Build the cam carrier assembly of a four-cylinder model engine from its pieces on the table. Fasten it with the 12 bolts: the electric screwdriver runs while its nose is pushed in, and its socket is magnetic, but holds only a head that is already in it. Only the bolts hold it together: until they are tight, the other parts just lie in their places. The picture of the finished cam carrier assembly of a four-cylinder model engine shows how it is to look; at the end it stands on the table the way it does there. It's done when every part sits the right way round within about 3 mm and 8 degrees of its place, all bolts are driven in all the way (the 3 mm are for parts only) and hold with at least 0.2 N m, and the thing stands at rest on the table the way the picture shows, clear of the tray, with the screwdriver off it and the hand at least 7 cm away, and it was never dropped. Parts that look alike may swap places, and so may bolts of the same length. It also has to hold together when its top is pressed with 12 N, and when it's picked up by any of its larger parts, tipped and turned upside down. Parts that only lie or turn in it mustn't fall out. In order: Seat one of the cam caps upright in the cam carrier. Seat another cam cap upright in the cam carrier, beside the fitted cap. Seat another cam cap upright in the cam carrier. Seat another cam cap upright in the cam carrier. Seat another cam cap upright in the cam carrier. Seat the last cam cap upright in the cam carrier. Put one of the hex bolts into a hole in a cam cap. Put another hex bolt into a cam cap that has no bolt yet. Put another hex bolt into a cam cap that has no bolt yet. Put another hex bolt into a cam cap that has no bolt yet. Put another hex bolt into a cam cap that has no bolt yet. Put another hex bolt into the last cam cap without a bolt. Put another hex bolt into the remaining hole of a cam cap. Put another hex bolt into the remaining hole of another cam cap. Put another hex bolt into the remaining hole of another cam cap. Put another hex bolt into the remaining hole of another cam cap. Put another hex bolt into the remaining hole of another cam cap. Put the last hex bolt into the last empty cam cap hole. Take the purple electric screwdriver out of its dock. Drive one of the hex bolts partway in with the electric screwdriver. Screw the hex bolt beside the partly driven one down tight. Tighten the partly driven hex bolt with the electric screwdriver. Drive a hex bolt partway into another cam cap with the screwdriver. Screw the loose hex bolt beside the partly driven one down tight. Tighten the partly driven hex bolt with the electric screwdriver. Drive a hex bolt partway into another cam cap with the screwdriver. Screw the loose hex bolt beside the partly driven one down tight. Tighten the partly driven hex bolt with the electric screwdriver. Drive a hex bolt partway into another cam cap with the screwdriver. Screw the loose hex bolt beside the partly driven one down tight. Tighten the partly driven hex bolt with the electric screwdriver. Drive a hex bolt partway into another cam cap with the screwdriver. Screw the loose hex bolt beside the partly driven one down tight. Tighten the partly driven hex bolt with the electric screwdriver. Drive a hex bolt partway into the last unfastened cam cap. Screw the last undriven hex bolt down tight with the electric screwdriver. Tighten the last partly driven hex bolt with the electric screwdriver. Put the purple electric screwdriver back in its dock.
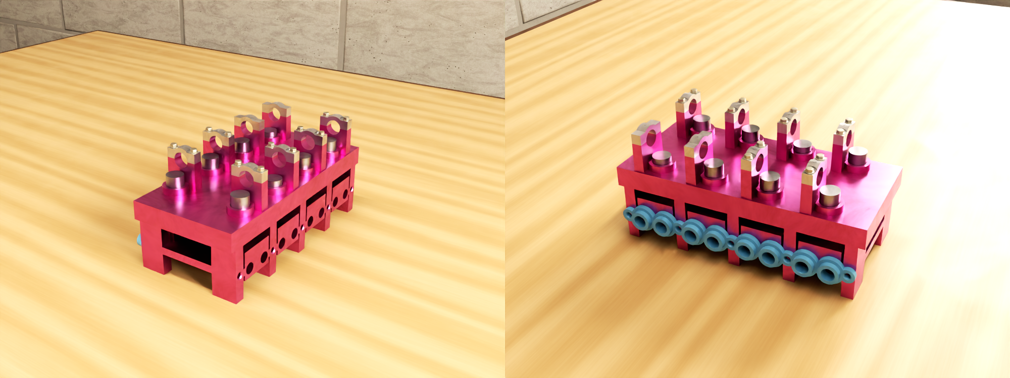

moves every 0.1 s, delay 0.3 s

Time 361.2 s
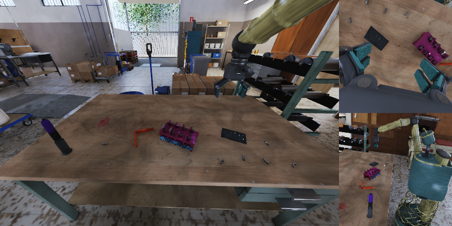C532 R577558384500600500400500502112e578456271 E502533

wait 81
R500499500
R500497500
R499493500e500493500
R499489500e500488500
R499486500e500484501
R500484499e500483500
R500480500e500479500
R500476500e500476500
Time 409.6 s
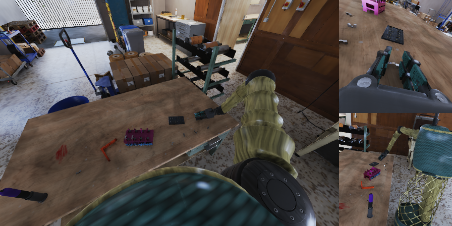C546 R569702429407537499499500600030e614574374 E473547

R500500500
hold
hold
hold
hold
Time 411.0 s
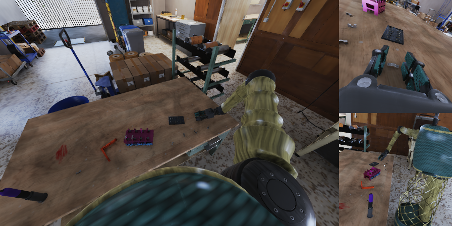C547 R569702429407537499499500600044e613574374 E473547

R500499500499500494500
R499497499500500488500
R500496499500500481500
R499495499500499474500
R498495499501499468500
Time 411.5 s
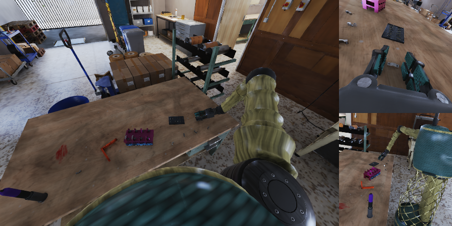C547 R569702429411546499499500600044e612569374 E473547

R498496499501499465500
R499497499500499463500e436453513
R500500499500499463500e437466511
R501502499501499465500e432479512
R502504499501500469500e424491513
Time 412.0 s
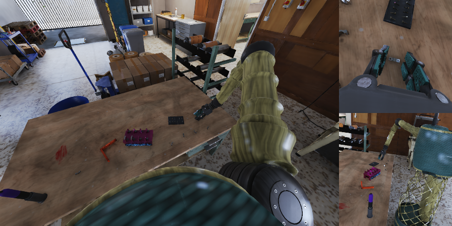C547 R568701428448586499499501600044e587541378 E473547

R502507500500500475500
R502508501500500482500
R504508502500499489500
R505507501
R502503500500500498500
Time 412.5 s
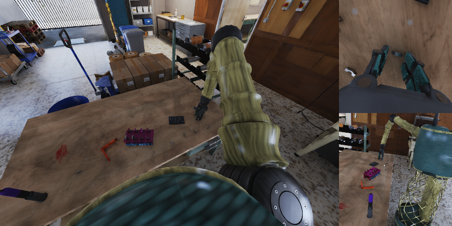C546 R573703430495600500499500600044e556535385 E473547

R498499499500500499489
hold
hold
hold
R501501500500500500494
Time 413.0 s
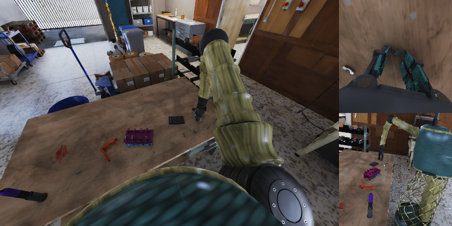C546 R573704430500600500498500600034e550537386 E473547

hold
hold
hold
hold
hold
